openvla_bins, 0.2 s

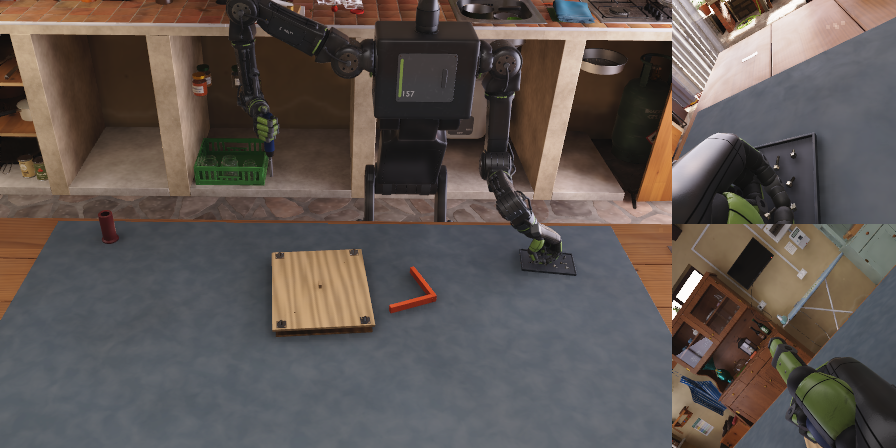R -139 -278 1924, 86 30 -41, -51 49 -71, 0, tips 65 95 80, 23 47 74, 5 45 74, -12 43 73, -29 45 71. L 583 112 1930, 7 88 46, -97 17 -19, 0, tips 17 -39 106, 19 -52 108, 6 -43 70, -10 -41 62, -21 -40 56. Base. Camera 1201, 1 -82 -57

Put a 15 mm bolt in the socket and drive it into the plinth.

128 128 128 128 128 128 0 128 128 128 128 128 128 128 128 128 128 128 128 128 128 128 128 128 128 128 128 128 0 128 128 128 128 128 128 128 128 128 128 128 128 128 128 128 128 128 128
